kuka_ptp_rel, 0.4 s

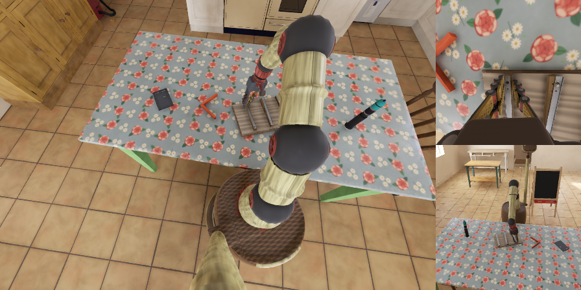R joints 24 24 35 82 15 44 -30, 585 -196 806, 2 18 -98, -8 -98 -18, 19. Torso joints 155. Base. Camera 34 169 1623, 38 -13 -92, -31 -95 0

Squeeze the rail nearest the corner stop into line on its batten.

GRIP(9.8)
